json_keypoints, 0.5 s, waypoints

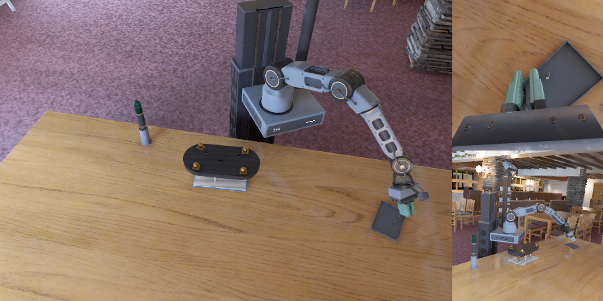R 713 232 58, 61 4 -79, 6 -100 0, 10. Base. Camera 1112 -624 1088, -64 23 -73, 33 94 1
{"arm": {"points": [640.2, 227.6, 153.5, 711.9, 247.4, 58.1, 713.9, 217.2, 58.1]}, "base": [0.0, 0.0, 0.000]}

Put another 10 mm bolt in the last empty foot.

{"arm": {"points": [637.8, 228.4, 116.3, 710.5, 247.4, 21.5, 712.1, 217.1, 21.6]}}
